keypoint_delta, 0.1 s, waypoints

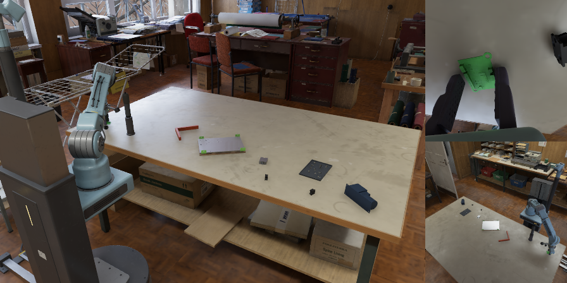R -648 768 1842, 0 100 1, -1 1 -100, 39. Base. Camera 1543, -1 44 90, 100 2 0

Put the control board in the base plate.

R500500501499500494501499503
